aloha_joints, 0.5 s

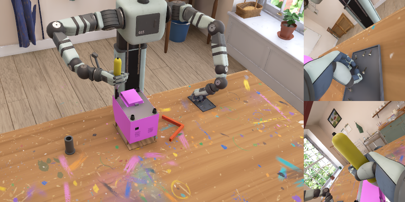R joints 130 84 27 105 -24 -30 -2, 503 -277 319, 8 100 2, 100 -8 2, 0, tips 14 39 101, 18 42 105, 6 39 103, -10 37 100. L joints 97 19 20 68 -5 -62 -137, 468 181 0, -3 -5 -100, 65 75 -6, 3, tips 15 -28 90, 15 -51 91, 6 -36 62, -9 -34 55. Torso joints 711. Base. Camera 1697 -772 1218, -69 37 -63, 42 90 7
[1.698, 0.331, 0.349, 1.187, -0.080, -1.083, -2.393, 0.04, 0.015, -0.028, 0.090, 0.015, -0.051, 0.091, 0.006, -0.036, 0.062, -0.009, -0.034, 0.055, 2.268, 1.465, 0.470, 1.831, -0.414, -0.522, -0.035, 0.00, 0.014, 0.039, 0.101, 0.018, 0.042, 0.105, 0.006, 0.039, 0.103, -0.010, 0.037, 0.100, 0.711, 0.000, 0.000, 0.000]

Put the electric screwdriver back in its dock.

[1.694, 0.331, 0.350, 1.181, -0.080, -1.085, -2.393, 0.05, 0.015, -0.027, 0.091, 0.014, -0.051, 0.092, 0.006, -0.036, 0.062, -0.009, -0.034, 0.055, 2.246, 1.457, 0.465, 1.827, -0.442, -0.521, -0.028, 0.00, 0.017, 0.064, 0.085, 0.016, 0.021, 0.093, 0.004, 0.033, 0.100, -0.010, 0.037, 0.099, 0.711, 0.000, 0.000, 0.000]
